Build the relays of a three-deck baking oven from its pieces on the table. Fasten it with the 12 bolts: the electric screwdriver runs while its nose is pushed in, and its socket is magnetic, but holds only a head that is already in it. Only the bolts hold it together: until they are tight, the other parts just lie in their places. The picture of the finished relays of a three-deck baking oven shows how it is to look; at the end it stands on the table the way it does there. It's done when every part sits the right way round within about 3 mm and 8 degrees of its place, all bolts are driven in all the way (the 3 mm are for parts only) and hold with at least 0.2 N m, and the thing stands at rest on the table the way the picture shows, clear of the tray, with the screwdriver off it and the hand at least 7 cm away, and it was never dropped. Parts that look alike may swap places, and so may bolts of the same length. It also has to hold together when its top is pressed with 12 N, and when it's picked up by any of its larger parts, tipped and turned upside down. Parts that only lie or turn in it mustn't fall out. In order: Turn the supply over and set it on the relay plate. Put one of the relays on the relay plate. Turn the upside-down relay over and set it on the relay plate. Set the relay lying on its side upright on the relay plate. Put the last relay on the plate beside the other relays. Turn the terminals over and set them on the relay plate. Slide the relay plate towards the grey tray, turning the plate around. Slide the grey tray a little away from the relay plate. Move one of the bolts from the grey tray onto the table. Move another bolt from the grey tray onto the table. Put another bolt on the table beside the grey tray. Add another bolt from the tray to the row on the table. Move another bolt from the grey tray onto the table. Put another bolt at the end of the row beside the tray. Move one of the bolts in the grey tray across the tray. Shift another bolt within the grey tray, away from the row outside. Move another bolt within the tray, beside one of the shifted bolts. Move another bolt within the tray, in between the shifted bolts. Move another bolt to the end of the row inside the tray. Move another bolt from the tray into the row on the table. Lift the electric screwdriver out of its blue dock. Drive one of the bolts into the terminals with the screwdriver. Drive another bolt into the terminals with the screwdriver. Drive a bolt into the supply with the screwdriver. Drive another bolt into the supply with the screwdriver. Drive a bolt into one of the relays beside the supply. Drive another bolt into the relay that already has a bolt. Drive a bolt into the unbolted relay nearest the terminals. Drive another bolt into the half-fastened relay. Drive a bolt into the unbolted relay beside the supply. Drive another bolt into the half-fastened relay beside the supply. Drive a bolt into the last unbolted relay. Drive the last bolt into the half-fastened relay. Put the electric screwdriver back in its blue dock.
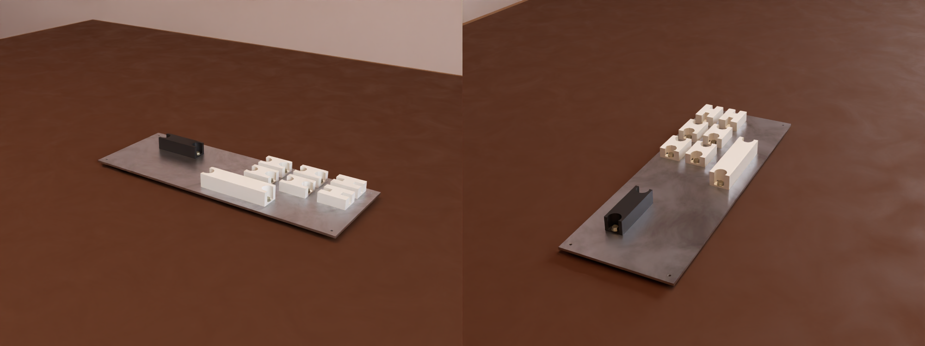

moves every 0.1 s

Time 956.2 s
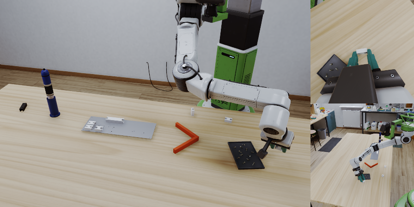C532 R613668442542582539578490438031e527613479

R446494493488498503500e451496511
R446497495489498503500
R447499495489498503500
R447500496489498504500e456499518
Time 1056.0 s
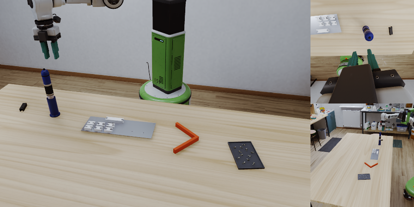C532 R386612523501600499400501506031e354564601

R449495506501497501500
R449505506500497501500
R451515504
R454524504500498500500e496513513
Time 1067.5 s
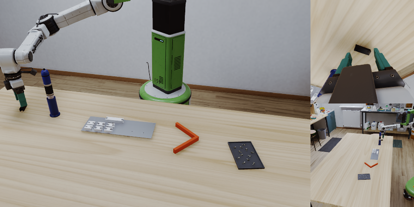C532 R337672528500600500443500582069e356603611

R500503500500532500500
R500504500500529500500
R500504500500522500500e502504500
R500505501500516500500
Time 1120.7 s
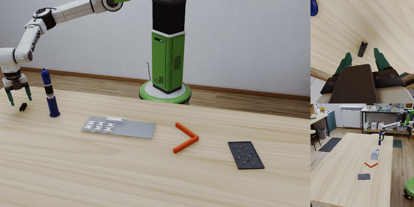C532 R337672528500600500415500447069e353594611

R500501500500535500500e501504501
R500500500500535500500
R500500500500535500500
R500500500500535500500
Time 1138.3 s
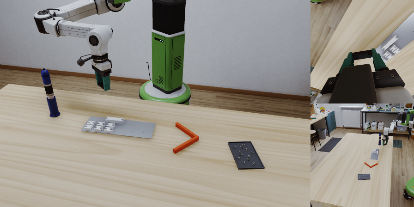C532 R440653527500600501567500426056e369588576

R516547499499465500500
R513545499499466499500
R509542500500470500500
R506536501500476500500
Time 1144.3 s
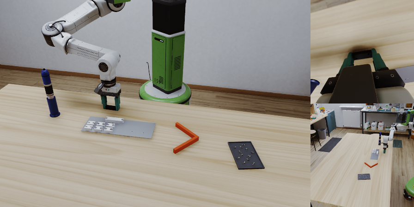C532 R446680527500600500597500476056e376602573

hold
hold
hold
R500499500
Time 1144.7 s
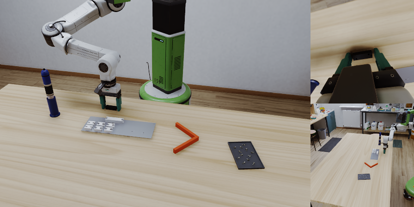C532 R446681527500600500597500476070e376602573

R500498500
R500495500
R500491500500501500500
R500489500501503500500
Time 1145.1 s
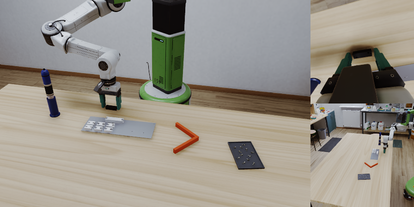C532 R446678527500600500597500475070e376601573

R500489500502508500500
R500490500504514500500e501496498
R500492500506521500500
R500495500507527500500
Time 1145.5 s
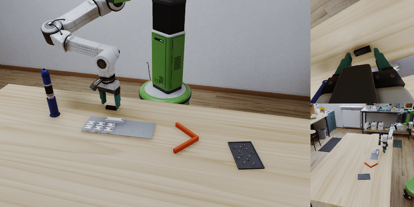C532 R446674526501600506588502453070e376600572

R500498501508532501500
R500498500509534502500e505505497
R500498500509534503500
R499498500509533504500
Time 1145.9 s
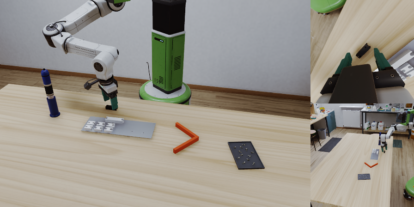C532 R446674527504598518555513417070e378603571

R500498500510533505500
R500498500510533506500
R500499500510533507500e507501494
R500499500511533508500
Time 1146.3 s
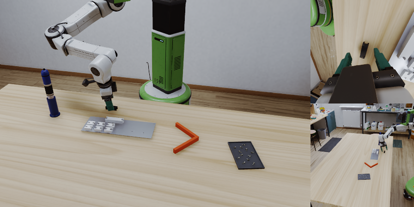C532 R446673526507595530509529405070e381605570

R500498499511532509500
R501498500511531510500
R500498500511531511500e507498493
R500498500511531512500
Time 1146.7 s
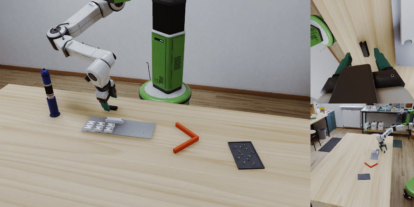C532 R446672526509591541461542418070e384605567

R500498500511531513500
R500499500512530513500
R500499500512530514500e509496492
R500498500512529516500
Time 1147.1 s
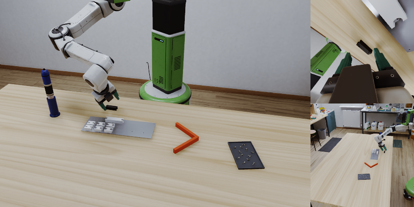C532 R446672526512585552423541452070e388604564

R500498500512528517500
R500499500513528517500
R500498499513527518500
R500498499512526518500e510494490
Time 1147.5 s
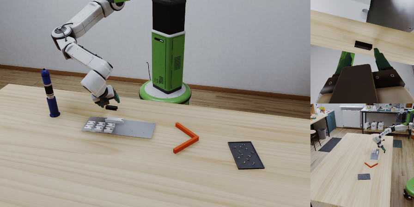C532 R446671526514577562403523494070e392603560

R500500499511523517500
R500501500510519515500
R501502500508514512500
R500503500505510508500
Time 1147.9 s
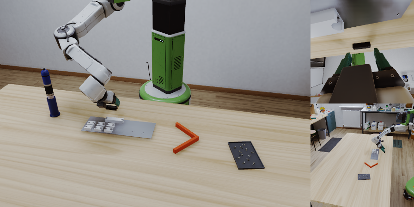C532 R446672526516571568402502521070e396602557

R500503500503505504500
R500502500
hold
hold
R500500500
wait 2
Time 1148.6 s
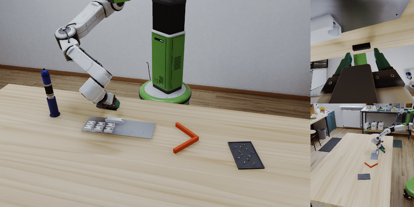C532 R446673526517571569403500524070e397602556

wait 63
R500501500
R500503500
R500505500
R500508501
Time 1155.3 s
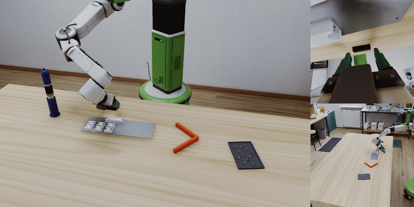C532 R446675525517571569403500524070e398603556

R501510501
R501509500
R500505500
R499502500
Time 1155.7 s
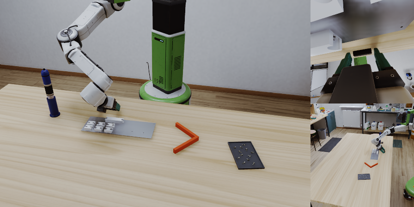C532 R446678526517571569403500524070e399605556

hold
hold
R500499500500500500476
hold
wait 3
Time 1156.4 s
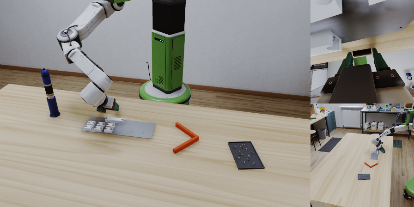C532 R446678525517571569403500524056e399605557

hold
hold
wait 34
R500497500
R499494501498500500500
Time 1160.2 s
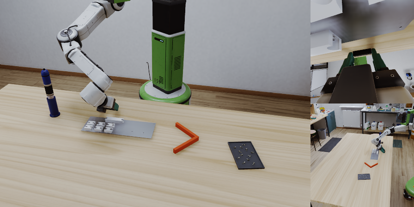C532 R446677526517571569403500524055e399605557

R497491502496499499500e488491503
R491489504494497498500
R483489506490495498500
R475491510485493496500
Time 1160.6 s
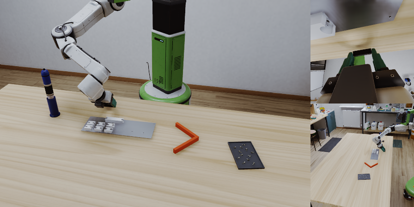C532 R442673527515577562402504519055e391601560

R470492514482491495500
R471493516480489494500
R476493514479488493500e457493542
R484494511479488492500
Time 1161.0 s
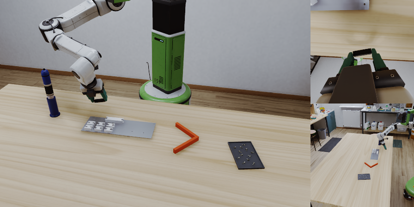C532 R430670533515590540401515501055e372598577

R493496508479488492500
R501498504478489492500
R507501502478490492500
R511502500478490493500e489513532
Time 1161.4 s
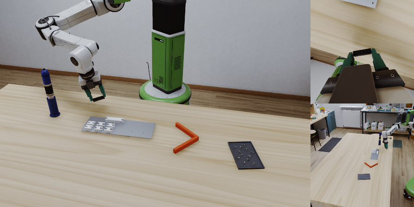C532 R430670535521597513405523479055e362601593

R513502497478490493500
R515503495478491494500
R517504493478492494500
R519504492478493495500
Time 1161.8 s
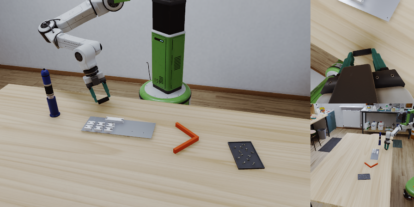C532 R436671533529594485411521459055e360609605

R519504490478494495500
R517504490478494496500
R514504491478495497500
R510504494479496497500
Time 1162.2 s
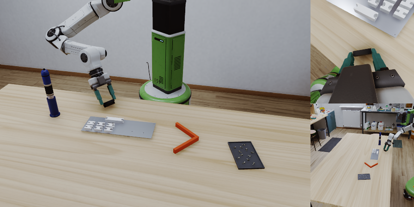C532 R443673529537584459416511446055e364622616

R506505496482497498500
R503506497486498499500
R502507499491498499500
R501507500495499499500
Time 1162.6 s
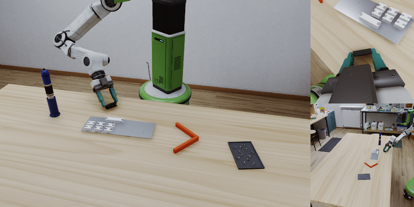C532 R445675528541573444419501442055e368631627

R501507500
R500506500
R499504500
R500502500
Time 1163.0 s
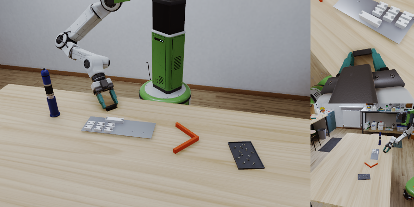C532 R445677528541571443419500441055e369632629

hold
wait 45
R500501500500500500514
hold
hold
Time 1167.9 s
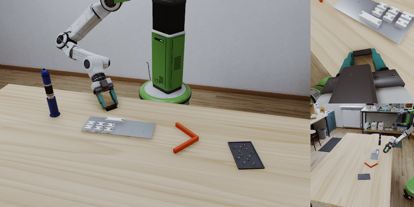C532 R445677528541571443419499441055e370632629

hold
hold
hold
hold
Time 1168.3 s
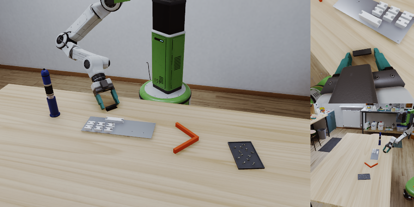C532 R445678528541571443419500441069e370632629

R500498500
R500496500
R500493500500500501500
R501490500500499502500
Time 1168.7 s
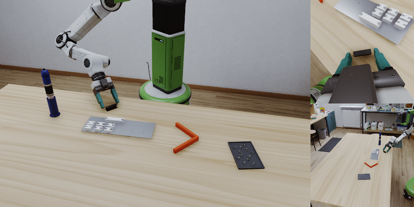C532 R445676528540571443419499441069e369632629

R501488500500496505500
R500488500501492508500e484476476
R500491500501486514500
R500493500501480519500
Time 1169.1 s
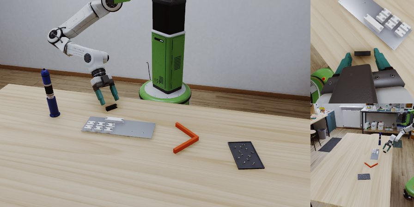C532 R445672528537578450430488429069e364623619

R500496499502475522500
R500497499502473524500
R501497499503471523500
R501497500505469522500
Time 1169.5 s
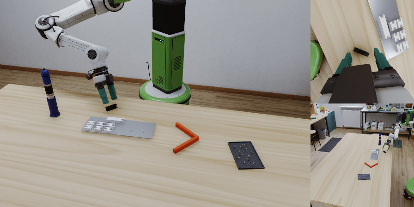C532 R445670527526590466471474408069e360600596

R501498500506468521500
R501498500507468519500
R501499500508467517500e530445453
R501499499509467515500
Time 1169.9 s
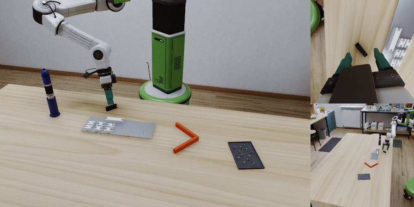C532 R446670527512598485524483404069e370576574

R501498499511466514500
R500498500512466512500
R501498499513466510500
R500499499515466509500
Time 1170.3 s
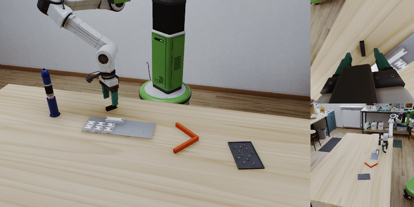C532 R446670527498600505568506427069e384562560

R501498499516466507500
R501499500517466506500
R501500500518466504500e529507482
R501500499519467502500
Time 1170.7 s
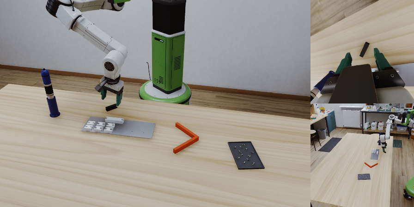C532 R446669526483595526593524472069e397563552

R500500499520468500500
R501501499522468498500e527519487
R501501499523469497500
R500501500524470496500
